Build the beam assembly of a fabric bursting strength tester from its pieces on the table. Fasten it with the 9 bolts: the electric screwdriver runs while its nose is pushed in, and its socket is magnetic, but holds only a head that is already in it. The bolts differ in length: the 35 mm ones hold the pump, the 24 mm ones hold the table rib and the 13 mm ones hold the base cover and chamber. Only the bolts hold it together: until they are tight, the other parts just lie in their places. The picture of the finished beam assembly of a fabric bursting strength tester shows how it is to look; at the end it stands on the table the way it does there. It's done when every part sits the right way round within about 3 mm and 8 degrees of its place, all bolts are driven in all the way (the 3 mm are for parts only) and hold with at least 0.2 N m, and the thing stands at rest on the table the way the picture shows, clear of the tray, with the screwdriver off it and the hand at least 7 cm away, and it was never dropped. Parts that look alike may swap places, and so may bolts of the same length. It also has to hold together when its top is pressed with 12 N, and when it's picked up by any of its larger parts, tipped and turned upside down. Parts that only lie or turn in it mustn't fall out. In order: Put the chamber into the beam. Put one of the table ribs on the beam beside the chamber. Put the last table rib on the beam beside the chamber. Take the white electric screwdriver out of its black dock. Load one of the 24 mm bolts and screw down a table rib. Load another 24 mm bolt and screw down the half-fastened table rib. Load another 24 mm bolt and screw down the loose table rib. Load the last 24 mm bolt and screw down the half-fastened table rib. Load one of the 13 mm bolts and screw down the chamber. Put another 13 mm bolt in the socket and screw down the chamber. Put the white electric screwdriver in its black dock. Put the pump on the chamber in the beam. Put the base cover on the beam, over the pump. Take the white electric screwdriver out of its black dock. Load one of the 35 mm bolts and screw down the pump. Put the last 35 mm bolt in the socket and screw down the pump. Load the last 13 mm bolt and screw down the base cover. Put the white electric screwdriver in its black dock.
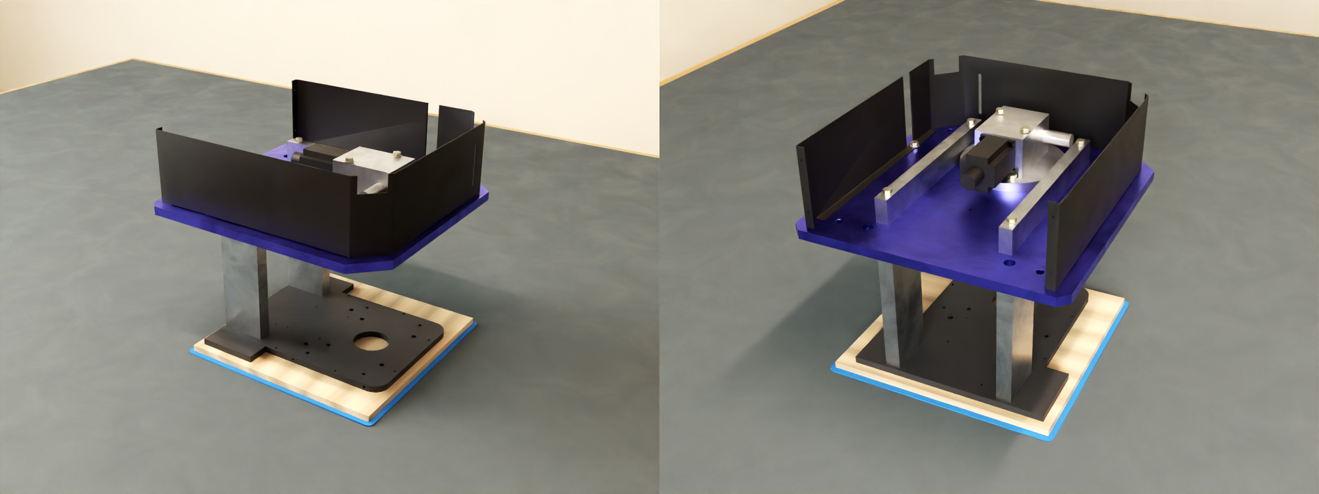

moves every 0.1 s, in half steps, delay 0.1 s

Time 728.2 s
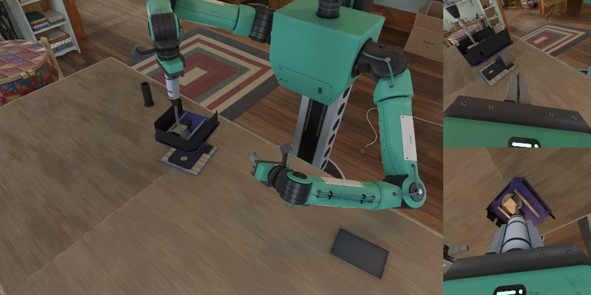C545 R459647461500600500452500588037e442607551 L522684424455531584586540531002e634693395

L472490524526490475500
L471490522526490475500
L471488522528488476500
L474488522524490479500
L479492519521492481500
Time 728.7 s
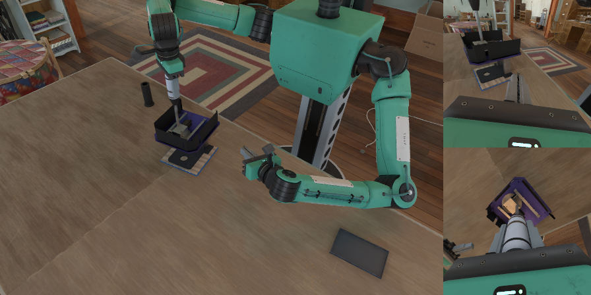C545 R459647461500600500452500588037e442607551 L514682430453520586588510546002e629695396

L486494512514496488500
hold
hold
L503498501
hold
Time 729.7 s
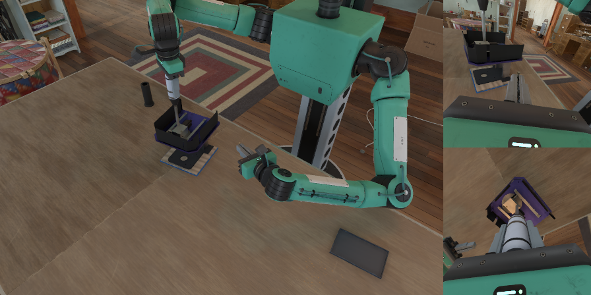C545 R459647461500600500452500588037e442607551 L511681432452516586587500549002e627696397

R502506499
hold
R503508501
hold
hold
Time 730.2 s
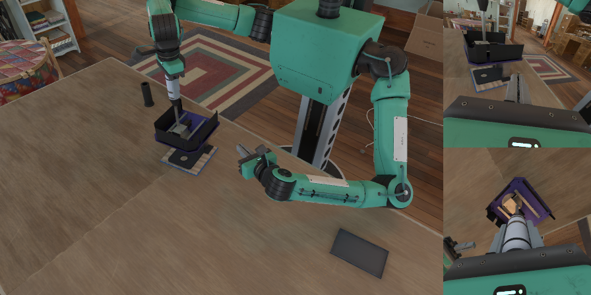C545 R459648461500600500451500587037e442607551 L511681432452517586587501549002e627696397

hold
hold
R502508499
hold
hold
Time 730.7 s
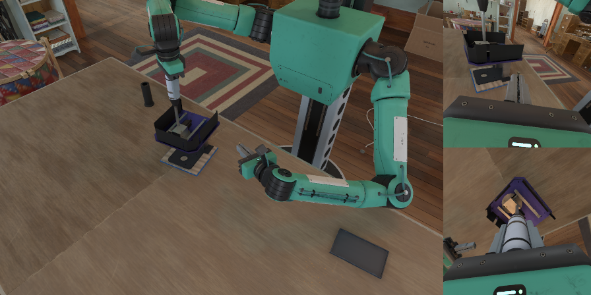C545 R459648461500600500452500588037e442607551 L511681432452517586587501549002e627696397

hold
R501508502
hold
hold
hold
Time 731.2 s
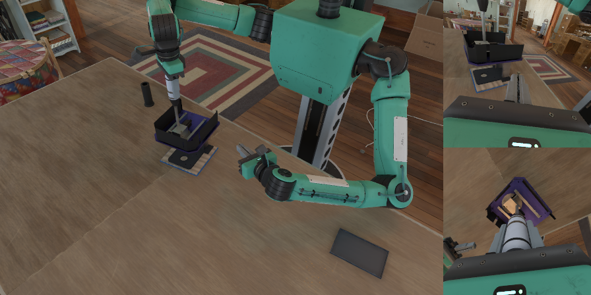C545 R459648461500600499452500588037e442607552 L511681432452517586587501549002e627696397

hold
hold
hold
hold
Re485576478
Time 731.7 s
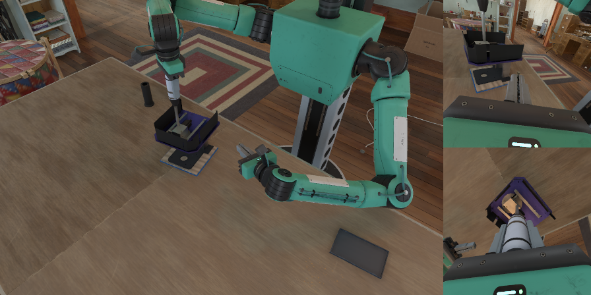C545 R459648461500600500452500588037e442607552 L511681432452517586587501549002e627696397

hold
hold
hold
hold
hold
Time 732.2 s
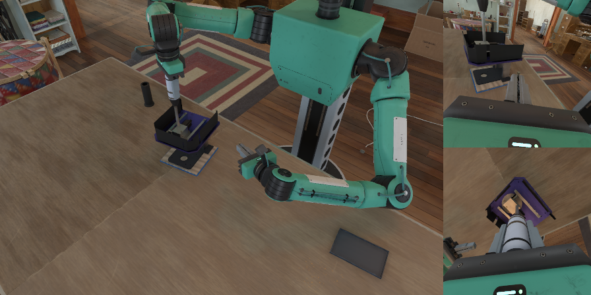C545 R459648461500600499452500588037e440616549 L511681432452517586587501548002e627696397

R502508499
hold
hold
hold
hold
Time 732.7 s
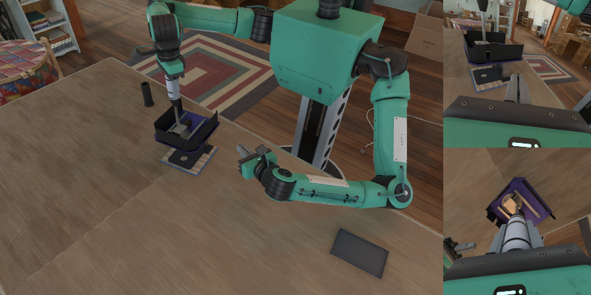C545 R459648461500600500452500588037e440616549 L511681432452517586587501549002e627696397

hold
hold
hold
hold
hold
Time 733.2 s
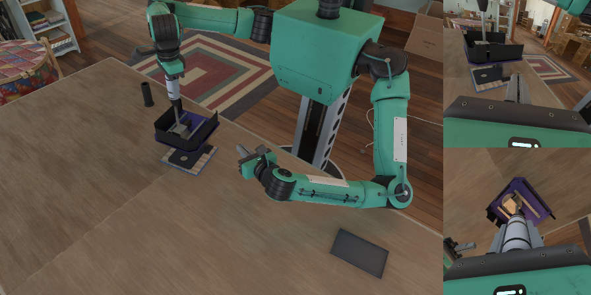C545 R459648461500600500452500588037e440616549 L511681432452517586587501549002e627696397

hold
hold
hold
hold
hold
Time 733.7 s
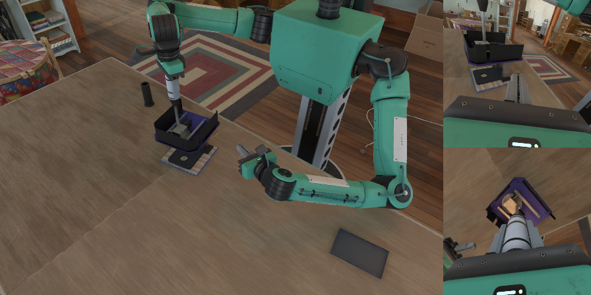C545 R459648461500600500452500588037e440616549 L511681432452517586587501549002e627696397

hold
hold
hold
hold
hold
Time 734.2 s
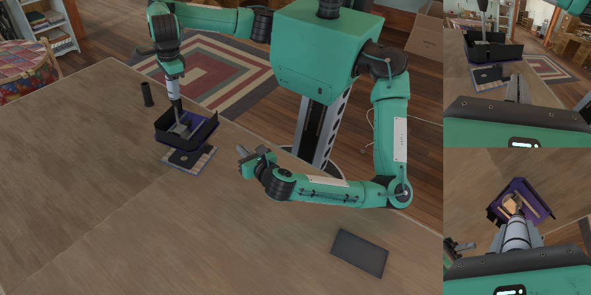C545 R459648461500600500452500588037e440616549 L511681432452517586587501549002e627696397

hold
hold
hold
hold
hold
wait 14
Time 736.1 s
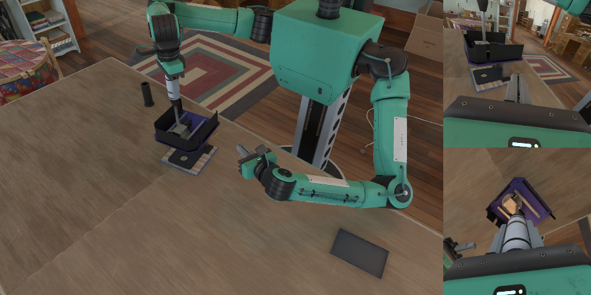C545 R459648461500600500452500588037e440616549 L511681432452517586587501549002e627696397

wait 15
R503504501
R503488501
R503468501e505474497
R509450496e510456493
R520436491
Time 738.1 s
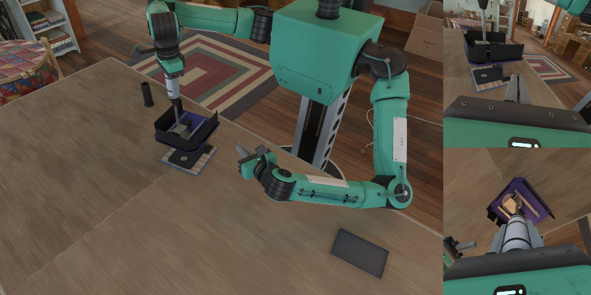C545 R458646461500600500452500588037e441614549 L511681432452517586587500549002e627696397

R541452482
R560474471
R576492463
R586496459
R592498454e522478429
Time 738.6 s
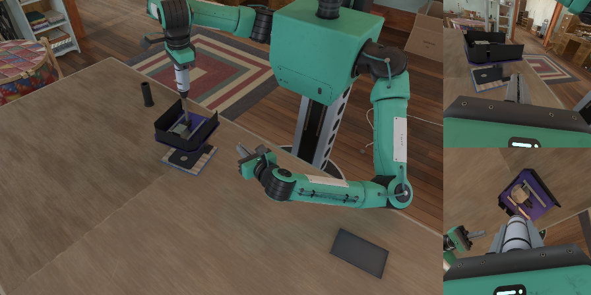C545 R470636454500600499452501588037e444606541 L511681432452517586587500549002e627696397

R594496450
R596494449500500500500
R593492452
R591494455
R590498461
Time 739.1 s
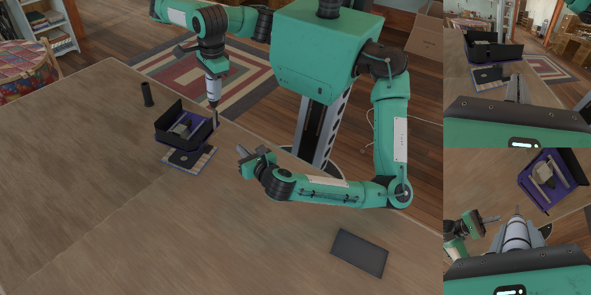C545 R494636441500600500452500588037e451601522 L511681432452516586587500549002e627696397

R577500467
R560500471
R535510481
R517518493
R506514501
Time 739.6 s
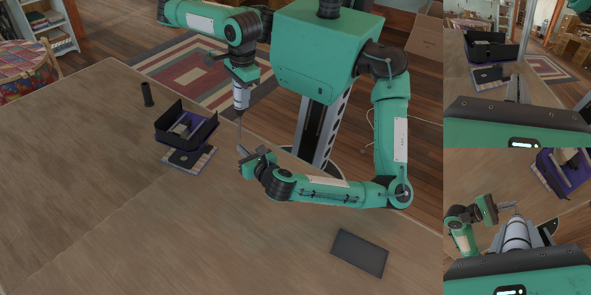C545 R512637432500600500452500588037e459598507 L512681432452516586587501549002e627696397

hold
hold
hold
hold
L501498502
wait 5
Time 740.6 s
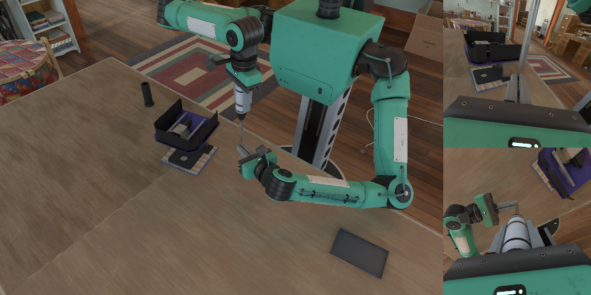C545 R513640432500600499452501588037e459599507 L512681432452516586587501549002e627696397

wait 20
R499498503
R498504504
R496506505
hold
R501498504
R502498503
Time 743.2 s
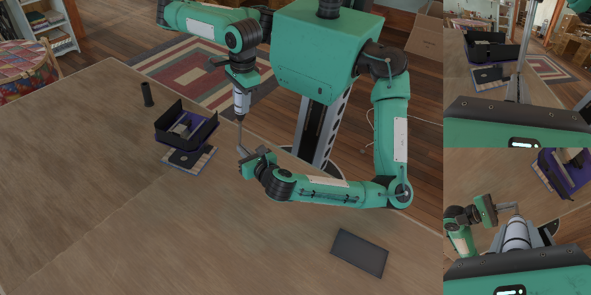C545 R512641432500600499452501588037e458600507 L512681432452516586587500549002e627696397

R502500503
R502504503
R501506502
R499506503
R501506504
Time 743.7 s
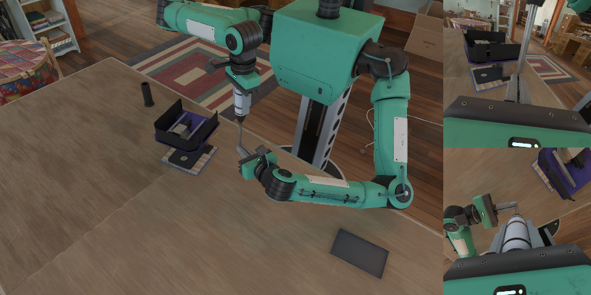C545 R512642432500600499452501588037e458601507 L512681432452517586587500549002e627696397

R501508504
R501510502
R500512500
R500512500
hold
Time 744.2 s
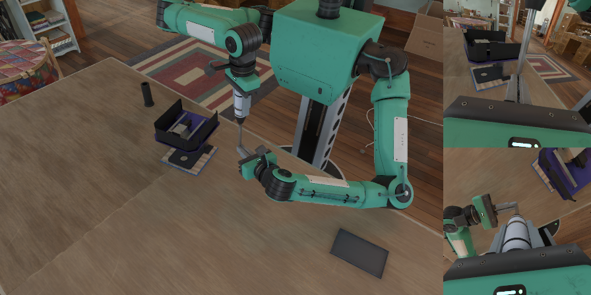C545 R512644432500600500452501588037e458601507 L512681432452517586587500549002e627696397

hold
hold
R499502503
R499498503
R499494503
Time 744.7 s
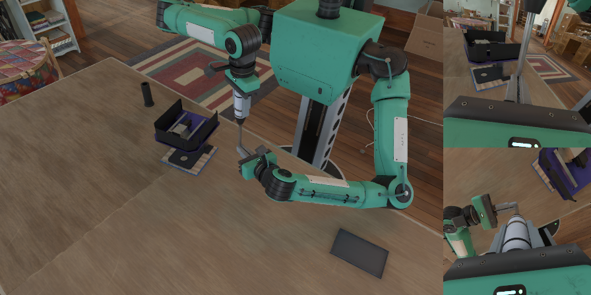C545 R512644432501600500452500587037e458602507 L512681432452517586587500549002e627696397

R499494503
R499496503
hold
hold
hold
hold
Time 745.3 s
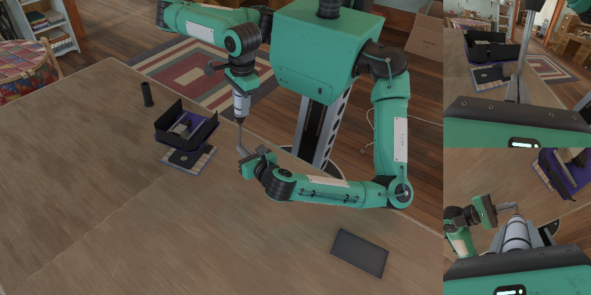C545 R512643432501600500452501588037e458602507 L511681432452517586587500549001e627696397

hold
hold
hold
R501496502
hold
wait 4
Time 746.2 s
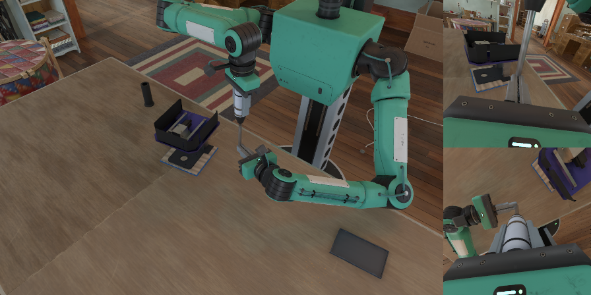C545 R512643432501600500452501588037e458601507 L512681432452517586587500549001e627696397

hold
hold
hold
hold
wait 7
L502498503500500500515
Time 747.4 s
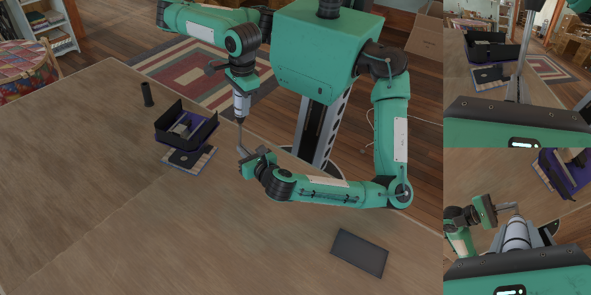C545 R512643432501600500452501588037e458601507 L512681432452516586587500549002e627696397

L502498503500500500510
hold
hold
hold
hold
R495490506 L504496495
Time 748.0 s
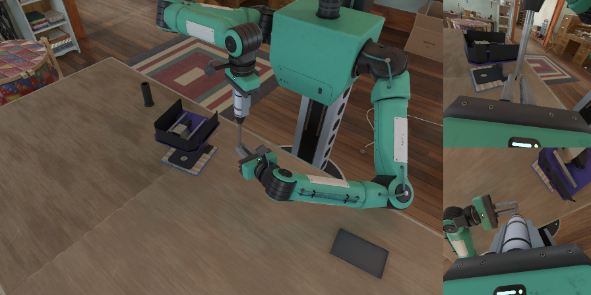C545 R512643432500600499452501588037e458601507 L512681432452516586587500549012e627696397

R483474511 L511494478
R469454521 L529490464
R454436529 L550488456
R438434533 L558490461
R425446536e482474556 L550490471
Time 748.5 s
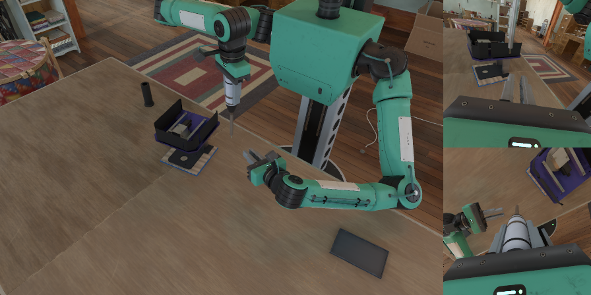C545 R504633436500600499452501588037e456599513 L519679424452517586587500549012e632694395

R415474538e480476567 L534494482
R408502543
R412528541 L503498501
R425546532 L499498503
R447556522500500500500
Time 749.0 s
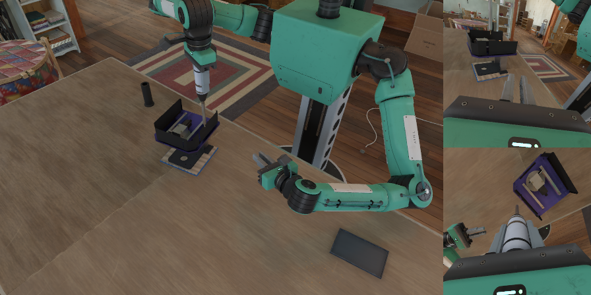C545 R481633446500600499452501588037e449598530 L525678420452516586587500549012e639693395

R473566511e484532518
R491564504
R500552500
R501536502
R501514502
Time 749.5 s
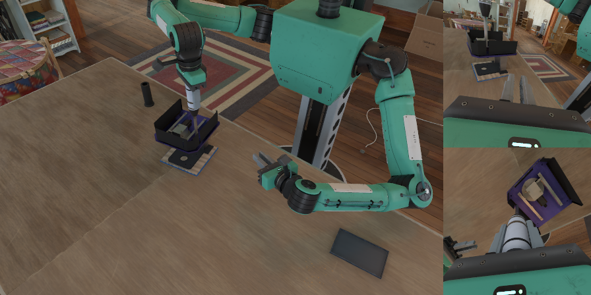C545 R476649447501600500452501587037e445606535 L525678420452516586587500549012e639693395

hold
hold
hold
hold
hold
hold
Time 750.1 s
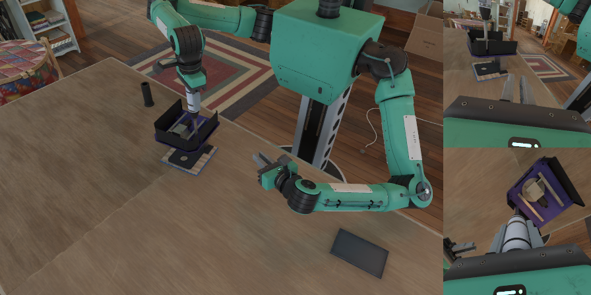C545 R476651447501600500452501588037e445607535 L525678420452516586587500549012e639693395

hold
hold
hold
hold
hold
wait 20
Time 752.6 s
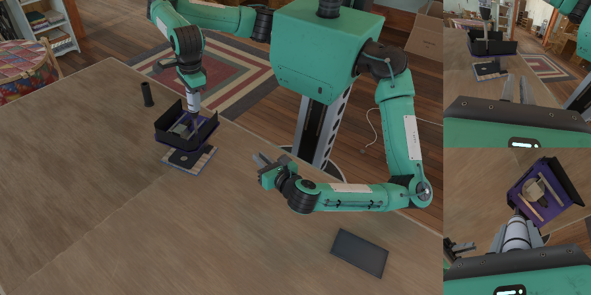C545 R476651447501600500452501588037e445607535 L525678420452516586587500549012e639693395

hold
hold
hold
hold
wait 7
R507498500
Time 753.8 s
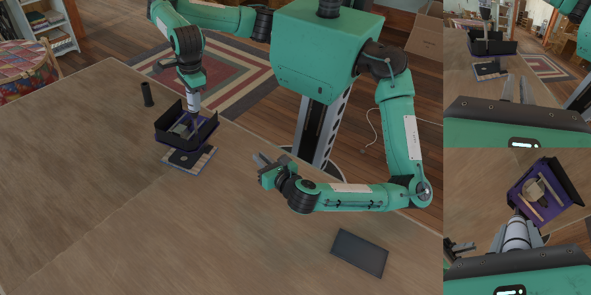C545 R476651447501600500452501588037e445607535 L525678420452516586587500549012e639693395

R514498495
R512500497
R507498500
R504500502
hold
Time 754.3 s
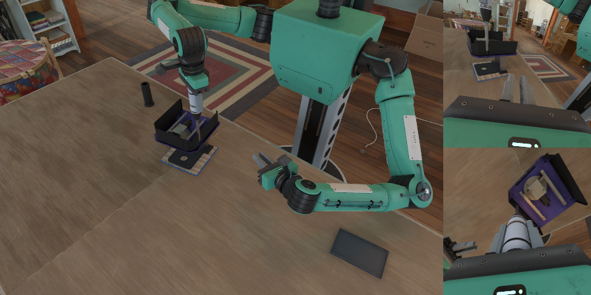C545 R477651447500600500452501588037e445607534 L525678420452516586587500549012e639693395

hold
R501498502
R501500502
R501500502
R501500502
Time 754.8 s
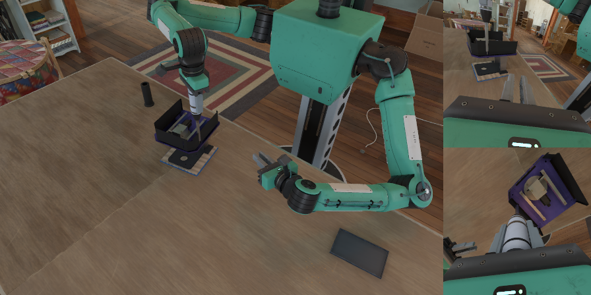C545 R478652447501600500452501588037e445607534 L525678420452516586587500549012e639693395

R501502502
hold
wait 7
R499500503
R499496503
R499492503
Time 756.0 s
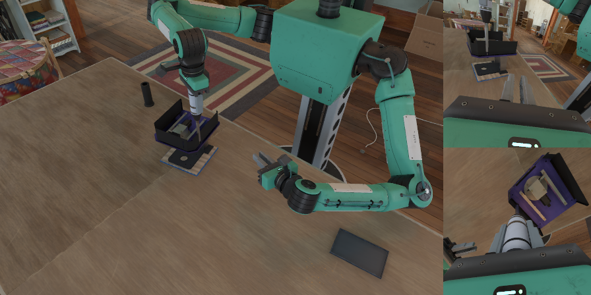C545 R477652446501600500452501588037e445608533 L525678420452516586587500549012e639693395

R501490504
R502490503
hold
R501494502
hold
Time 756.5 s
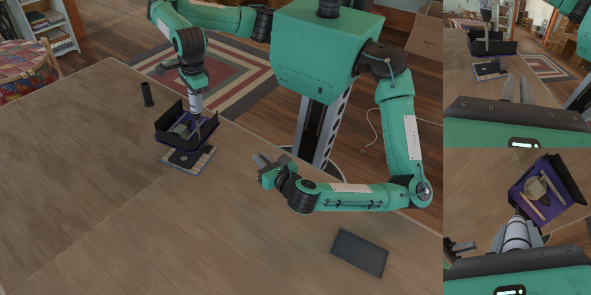C545 R477651447501600500452501588037e445607534 L525678420452516586587500549012e639693395

hold
hold
hold
hold
hold
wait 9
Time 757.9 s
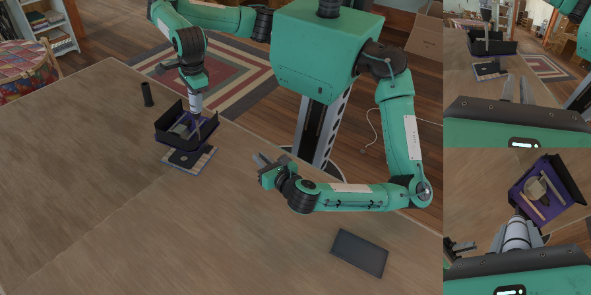C545 R477651447501600500452501588037e445607534 L525678420452516586587500549012e639693395

hold
hold
hold
hold
hold
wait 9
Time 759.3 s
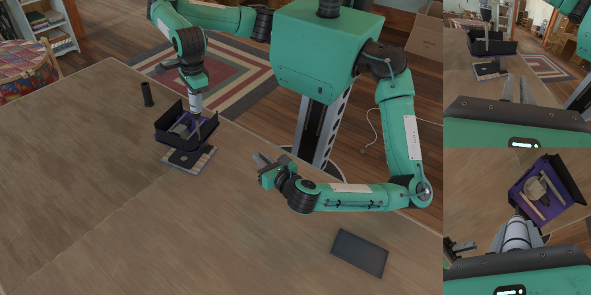C545 R477651447501600500452501588037e445607534 L525678420452516586587500549012e639693395

hold
hold
hold
hold
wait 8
R501498502
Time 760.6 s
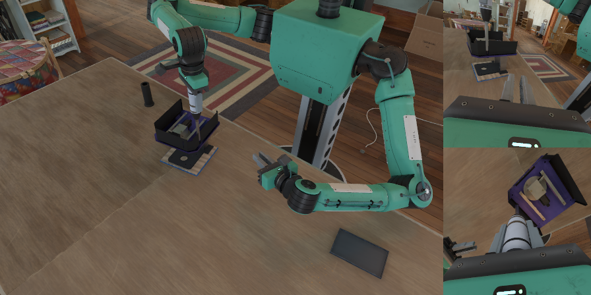C545 R477651447501600500452501588037e445607534 L525678420452516586587500549012e639693395

R501500502
R502502503
R502502503
hold
R501498502
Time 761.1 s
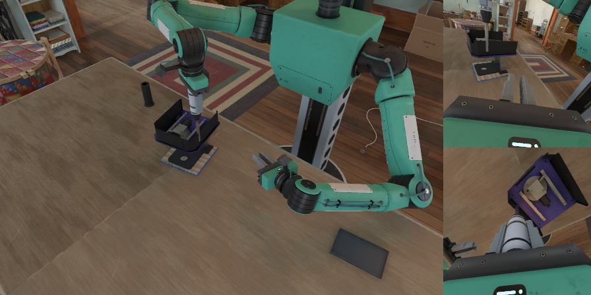C545 R477652447501600499452501588037e445608534 L525678420452516586587500549012e639693395

R502500503
hold
R501498502
hold
hold
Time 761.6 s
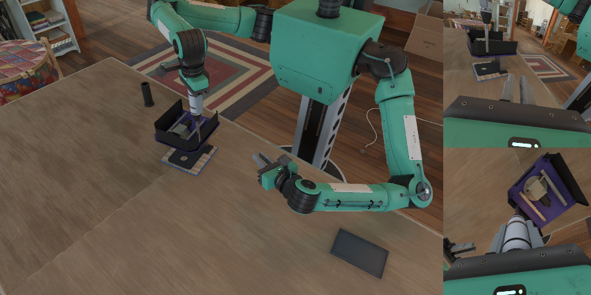C545 R477653447501600499452501588037e444608534 L525678420452516586587500549012e639693395

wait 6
R502498503
R502502503
R502506503
R501506502
R501504502
R500508500
